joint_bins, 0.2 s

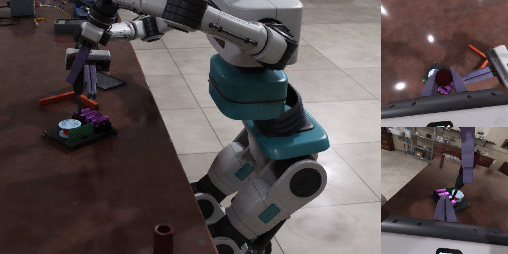R joints 56 39 -58 90 -61 57 -68, 500 1 87, 0 92 -40, 99 5 10, 2. L joints 117 24 -105 96 -87 70 -122, 550 51 161, 42 -11 -90, -25 -97 0, 37. Torso joints 220. Base. Camera 589 1675 758, -20 -88 -42, -98 21 4

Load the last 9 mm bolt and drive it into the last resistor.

122 116 126 120 131 119 135 0 129 128 129 128 129 129 128 51 128 128 128 128
